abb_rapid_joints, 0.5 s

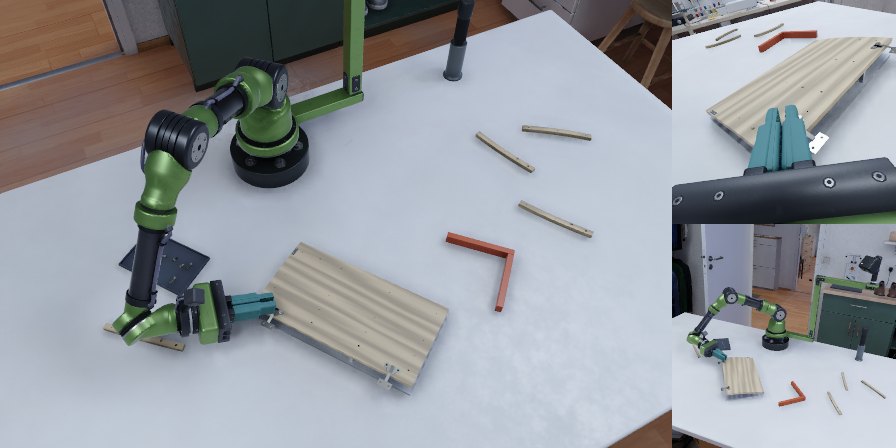R joints 44 61 -6 84 8 128 -20, 359 -153 54, 16 96 -23, 99 -17 -1, 6. Camera 854 -260 967, -53 26 -81, 45 90 0
MoveAbsJ [44.2,61.4,-5.9,83.6,8.0,128.3,-20.2], vmax, fine, tool0;
g_MoveTo 6.1;

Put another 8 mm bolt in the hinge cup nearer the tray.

MoveAbsJ [44.2,61.6,-5.8,83.5,8.0,128.2,-20.2], vmax, fine, tool0;
g_MoveTo 21.1;
